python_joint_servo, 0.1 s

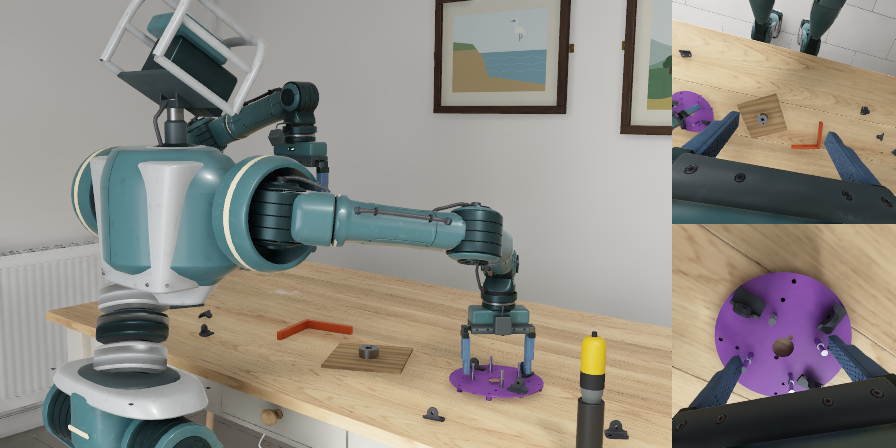R joints 82 44 -102 71 -90 71 -18, 546 -318 38, 0 0 -100, 71 -71 0, 110. L joints 107 20 -74 105 112 -106 90, 351 32 354, 0 0 -100, 0 100 0, 110. Torso joints 364. Base. Camera -771 -1121 543, 72 68 -14, 68 -73 0
right.servo_j([1.433, 0.766, -1.788, 1.233, -1.562, 1.245, -0.308])
right.gripper.move(0.110)
left.servo_j([1.865, 0.353, -1.291, 1.832, 1.951, -1.852, 1.575])
left.gripper.move(0.110)
torso.move(0.364)
base.move(0.000, 0.000, 0.000)

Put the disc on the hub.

right.servo_j([1.425, 0.763, -1.789, 1.227, -1.565, 1.237, -0.309])
